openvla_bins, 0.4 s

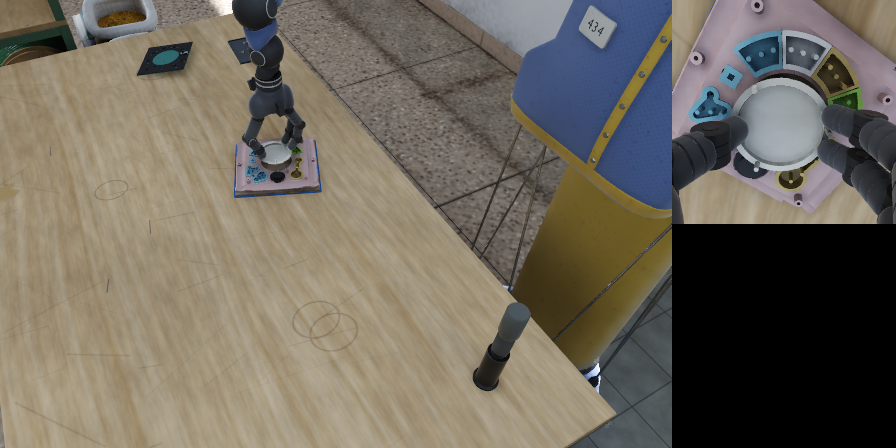R -152 -196 1326, -1 66 75, 81 -43 39, 56, tips 0 -40 176, 15 38 178, -15 39 178. Base. Camera 1696, 1 -66 -75

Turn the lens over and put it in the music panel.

129 129 132 129 131 131 68 128 128 128 128 128 128 128 128 128 128 128 128
